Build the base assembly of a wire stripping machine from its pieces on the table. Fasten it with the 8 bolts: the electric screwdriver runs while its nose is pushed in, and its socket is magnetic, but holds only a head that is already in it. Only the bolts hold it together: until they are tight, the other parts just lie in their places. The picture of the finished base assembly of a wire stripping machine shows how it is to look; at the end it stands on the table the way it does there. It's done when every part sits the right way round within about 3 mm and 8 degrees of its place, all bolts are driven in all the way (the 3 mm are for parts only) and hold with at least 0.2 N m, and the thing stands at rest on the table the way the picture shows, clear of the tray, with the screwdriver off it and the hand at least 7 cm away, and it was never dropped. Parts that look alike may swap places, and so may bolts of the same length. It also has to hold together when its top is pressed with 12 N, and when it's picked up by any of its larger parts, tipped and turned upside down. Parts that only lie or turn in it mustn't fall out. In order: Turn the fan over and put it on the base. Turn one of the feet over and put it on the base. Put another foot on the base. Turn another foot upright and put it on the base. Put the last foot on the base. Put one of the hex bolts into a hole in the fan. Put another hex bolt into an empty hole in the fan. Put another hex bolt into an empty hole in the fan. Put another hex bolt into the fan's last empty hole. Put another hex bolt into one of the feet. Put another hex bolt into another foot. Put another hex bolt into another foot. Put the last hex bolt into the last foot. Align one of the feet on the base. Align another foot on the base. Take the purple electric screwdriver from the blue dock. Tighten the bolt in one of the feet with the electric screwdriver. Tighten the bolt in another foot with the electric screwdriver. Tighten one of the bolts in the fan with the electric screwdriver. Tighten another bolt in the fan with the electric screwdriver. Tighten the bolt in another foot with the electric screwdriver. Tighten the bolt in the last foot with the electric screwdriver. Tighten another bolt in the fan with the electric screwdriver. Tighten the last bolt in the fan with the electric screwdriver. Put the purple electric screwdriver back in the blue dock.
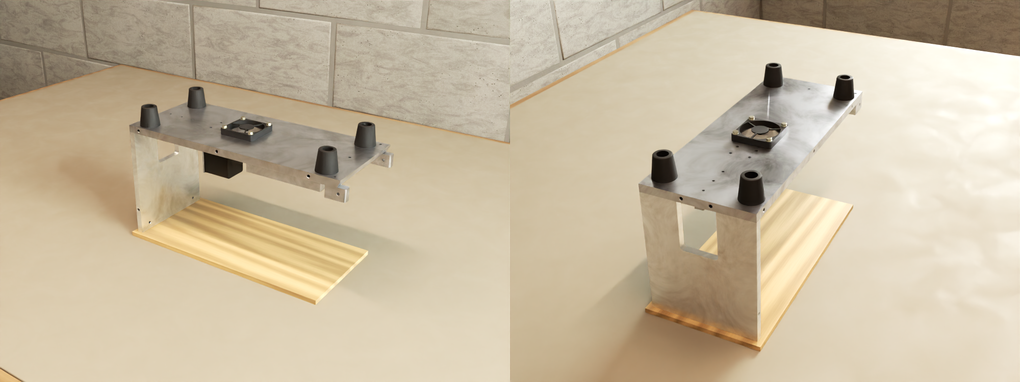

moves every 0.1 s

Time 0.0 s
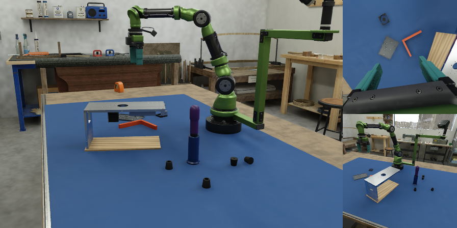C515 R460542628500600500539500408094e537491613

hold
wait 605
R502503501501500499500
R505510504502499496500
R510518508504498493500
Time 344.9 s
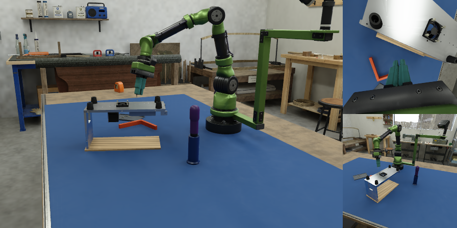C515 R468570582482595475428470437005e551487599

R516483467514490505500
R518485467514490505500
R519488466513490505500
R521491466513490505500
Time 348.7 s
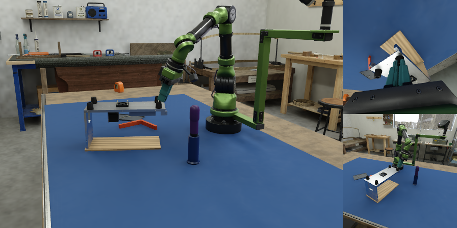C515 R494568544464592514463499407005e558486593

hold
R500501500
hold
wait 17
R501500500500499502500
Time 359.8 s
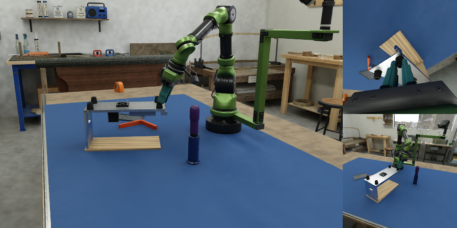C515 R494569544463592513463499407015e559486593

R498493503500502500500
R494486506500505500500
R487481512500510500500
R481479517499515500500
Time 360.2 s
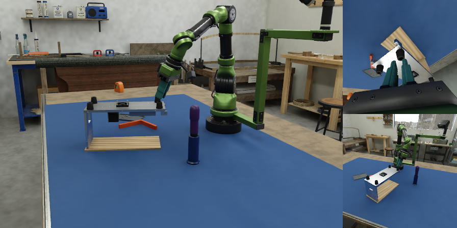C515 R491564547464592516456499410015e559486594

R479482521499518500500
R479487525500518500500
R482495528500518500500
R485502529500519500500
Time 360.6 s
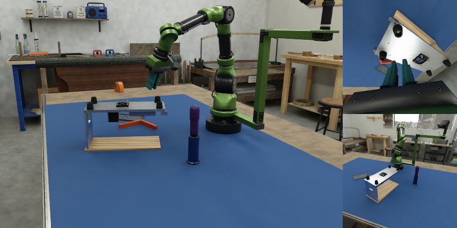C515 R482558558470592525433498426015e556487593

R487507530500519500500
R488510532499519500500
R489514533499519500500
R489516533500519500500
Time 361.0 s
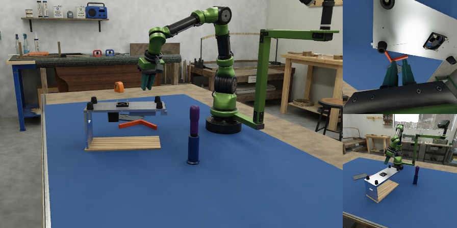C515 R476562571479593531414498449015e553487591

R488517532500519500500
R488517531499518500500
R489516532499518500500e487506490
R490515534500519500500
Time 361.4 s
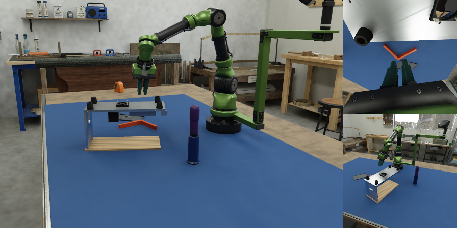C515 R470570586489593535403498476015e547490587

R489516532500519500500
R488518532499518500500
R488518532499518500500
R487517532500519500500
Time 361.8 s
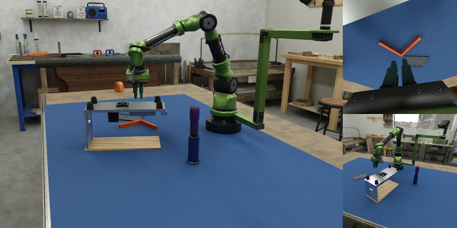C515 R466577598498593536400498501015e537494584

R487517532500519500500
R486517531499518501500
R486518531499518501500
R486519531500519500500
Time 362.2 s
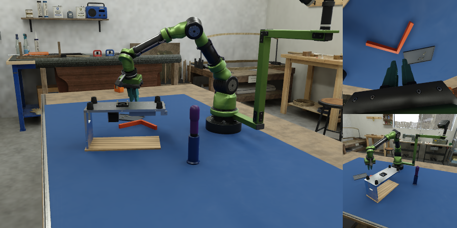C515 R459586614510594534406498533015e524501583

R486518530500519500500
R486516528499518500500
R487516528499518500500
R488517529500519500500
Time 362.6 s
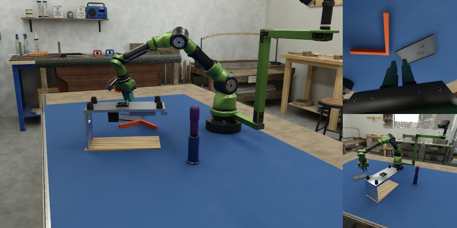C515 R452593627520594529419499559015e510512587

R488516529500519501500
R487516529500518501500
R486517528499517500500
R486518526499516500500
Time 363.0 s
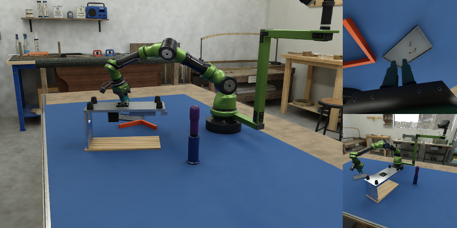C515 R447600638527594522436500577015e499524597

R490520520500513500500
R494521513500509501500
R497518507500505501500
R499513503
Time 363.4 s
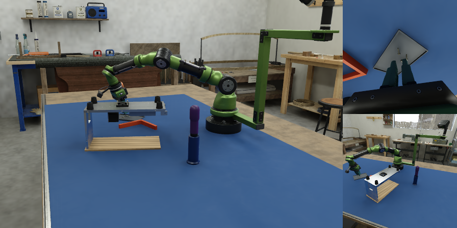C515 R443608646530594517451500587015e493534604

R499507500
hold
hold
hold
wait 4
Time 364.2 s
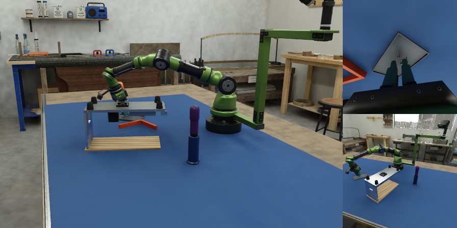C515 R443611646530594517452500588015e493535604

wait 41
R500502500
R500506500
R500507500500501500500
R500506500
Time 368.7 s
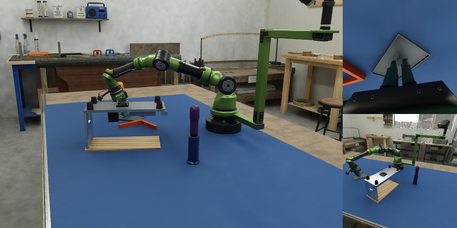C515 R443613646530594516452500588015e492536604

R499504500
R499503500
hold
R500501500
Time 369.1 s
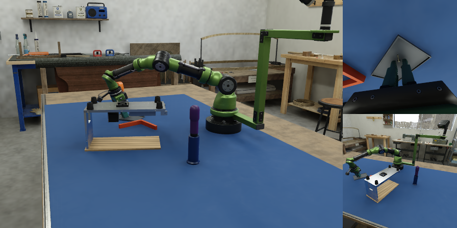C515 R443614646530594516453500588015e492537604

R500500500500500500491
hold
R500500500
hold
hold
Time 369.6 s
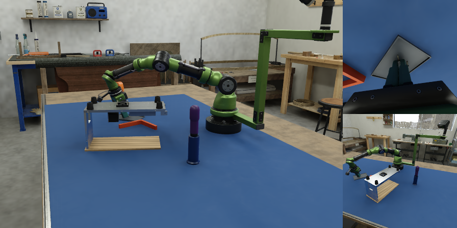C515 R443614646530594516453500588006e492537604

hold
R500499500
R500496500
R499493500
R500490500
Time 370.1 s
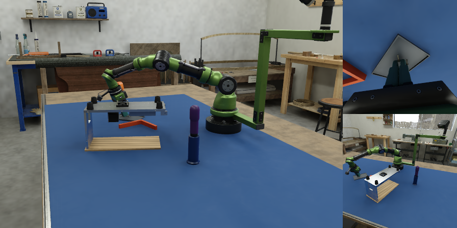C515 R442612646530594516452500588006e492536604

R501490500
R500494499
hold
R500500500
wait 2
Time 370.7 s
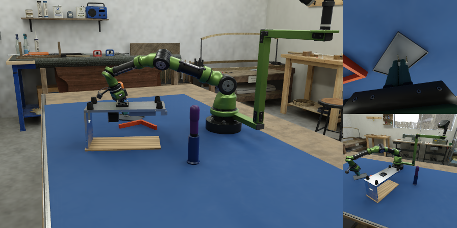C515 R443610646530594516452500588006e493535604

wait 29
R502499498499502499500
R504496494497504498500
R506493488495507496500
R509489482493511495500
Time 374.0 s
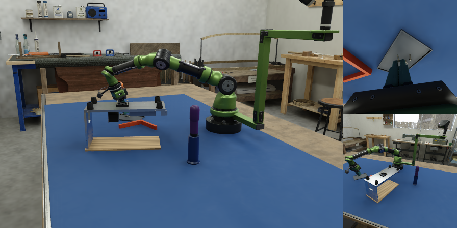C515 R444608643534593510458505591006e493535605

R511487479492514493500
R512487477491515492500
R512487475491515492500
R513485475491515493500
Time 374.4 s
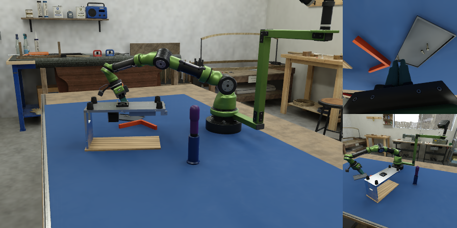C515 R450602633544589490480521596006e493534607

R513483475491514492500
R513483475490514491500
R513482476490514491500
R514482475491514490500
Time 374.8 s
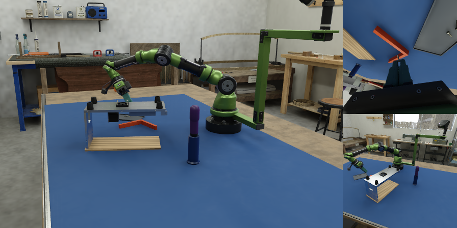C515 R455596624550581470502533594006e495530608

R513482475491514490500
R512483475491513489500
R512482475492512488500e508487509
R513482474492512488500e510484512
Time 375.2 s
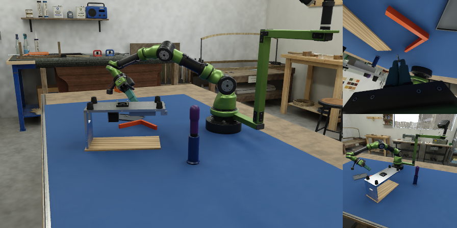C515 R461587611554566448530543585006e498525610

R513482475491512488500e510485512
R512483476491511487500e509488512
R511483476492510486500e509489511
R511482476492510486500e509489509
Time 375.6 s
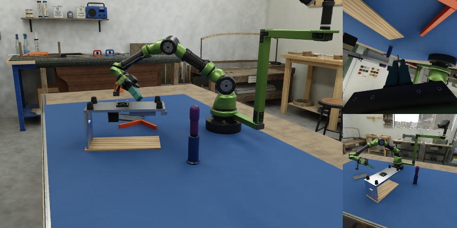C515 R467579600555547431553545572006e502519615

R512481476492510486500e510488508
R513480476492510486500e511487507
R514480476492509485500e511488506
R513480477492507484500e509490506
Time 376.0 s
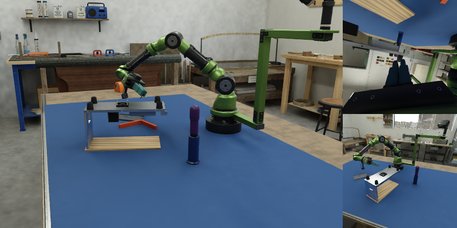C515 R473570589552526419572538558006e506513618

R512481478492506484500e508492506
R511481478492506484500e508492505
R512482478492505483500e508493504
R513484478493504483500
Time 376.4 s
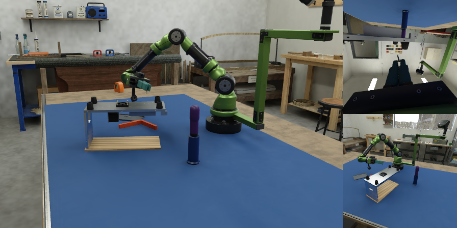C515 R479562580548503412585524547006e510510620

R514488479493504484500
R517492481493505484500
R517497484494504486500
R515502487495503489500
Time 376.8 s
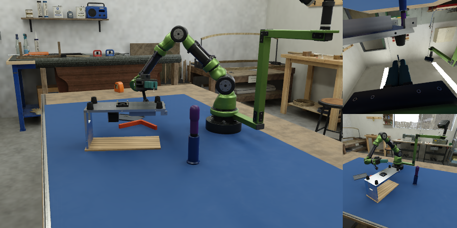C515 R486558571541484410591507540006e512507616

R510507491496502492500
R504510496498501496500
R501509499
hold
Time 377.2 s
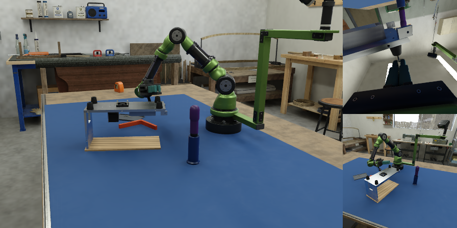C515 R489561569537477410593501538006e510509615

hold
hold
hold
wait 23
R500503500
